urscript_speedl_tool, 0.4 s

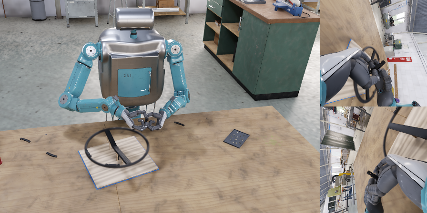R -12 904 1351, 99 -14 5, 13 64 -76, 11, tips 18 29 106, 17 65 107, 7 43 71. L -31 918 1357, -88 -28 -39, -18 -56 81, 0, tips 18 -36 106, 18 -58 107, 7 -45 63. Base. Camera 1093, 3 52 85, 100 -5 0

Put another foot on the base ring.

speedl(in_tool([0.000, -0.002, -0.054, 0.00, -0.02, -0.02]), a=5) # right
rq_move(226) # right
set_thumb([0.000, 0.000, 0.000]) # right
set_index([0.000, 0.000, 0.000]) # right
set_middle([0.000, 0.000, 0.000]) # right
speedl(in_tool([-0.002, -0.003, -0.016, -0.02, -0.02, 0.03]), a=5) # left
rq_move(255) # left
set_thumb([0.000, 0.000, 0.000]) # left
set_index([0.000, 0.000, 0.000]) # left
set_middle([0.000, 0.000, 0.000]) # left
set_base([0.000, 0.000, 0.000])
